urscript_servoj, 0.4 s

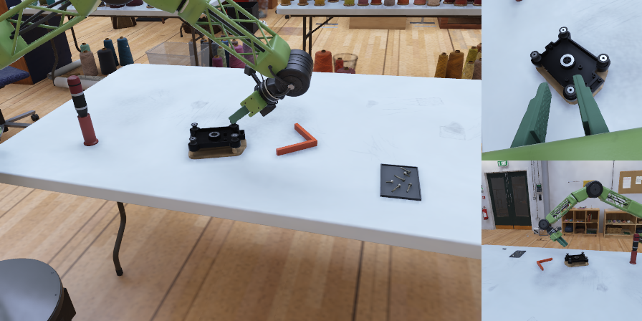R joints 12 61 69 23 95 -157, 910 -83 123, -57 51 -65, 67 74 0, 33. Torso joints 616. Base. Camera 729 -1174 653, 15 84 -52, 98 -21 -7
servoj([0.2078, 1.0565, 1.2027, 0.4023, 1.6620, -2.7479])
rq_move(175)
set_torso([0.616])
set_base([0.000, 0.000, 0.0000])

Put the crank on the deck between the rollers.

servoj([0.2078, 1.0575, 1.2009, 0.4020, 1.6637, -2.7473])
set_base([0.083, -0.049, 0.0000])
